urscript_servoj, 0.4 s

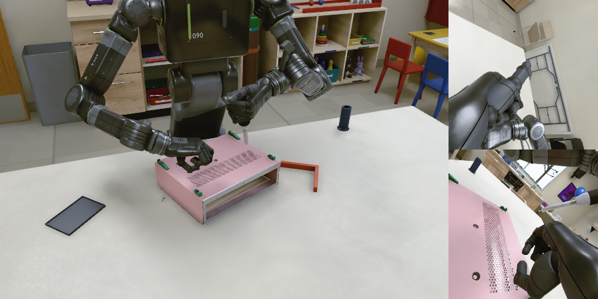R joints 13 38 -25 100 94 -62 -72, 383 -123 139, 13 41 -90, 8 90 42, 3, tips 17 33 107, 18 61 108, 6 43 74, -10 40 66, -22 39 59. L joints 43 17 -39 97 80 -54 75, 457 -102 387, -38 -92 -3, -85 33 42, 0, tips 65 -95 80, 22 -37 73, 5 -30 64, -11 -30 65, -29 -45 76. Torso joints 394. Base. Camera 1318 -379 792, -81 28 -52, 32 95 0
servoj([0.2207, 0.6620, -0.4295, 1.7497, 1.6474, -1.0785, -1.2579]) # right
rq_move(246) # right
set_thumb([0.017, 0.033, 0.107]) # right
set_index([0.018, 0.061, 0.108]) # right
set_middle([0.006, 0.043, 0.074]) # right
set_ring([-0.010, 0.040, 0.066]) # right
set_little([-0.022, 0.039, 0.059]) # right
servoj([0.7488, 0.2911, -0.6865, 1.6957, 1.4018, -0.9382, 1.3053]) # left
rq_move(255) # left
set_thumb([0.065, -0.095, 0.080]) # left
set_index([0.022, -0.037, 0.073]) # left
set_middle([0.005, -0.030, 0.064]) # left
set_ring([-0.011, -0.030, 0.065]) # left
set_little([-0.029, -0.045, 0.076]) # left
set_torso([0.394])
set_base([0.000, 0.000, 0.0000])

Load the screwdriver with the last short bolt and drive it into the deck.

servoj([0.2218, 0.6611, -0.4302, 1.7486, 1.6464, -1.0788, -1.2576]) # right
set_thumb([0.017, 0.034, 0.107]) # right
set_middle([0.006, 0.044, 0.074]) # right
set_little([-0.022, 0.039, 0.060]) # right
servoj([0.5844, 0.3041, -0.7132, 1.8831, 1.4920, -0.9008, 1.0729]) # left
set_thumb([0.064, -0.096, 0.080]) # left
set_index([0.022, -0.039, 0.069]) # left
set_middle([0.005, -0.034, 0.060]) # left
set_ring([-0.012, -0.032, 0.062]) # left
set_little([-0.029, -0.045, 0.075]) # left
set_base([0.000, 0.000, 0.0002])
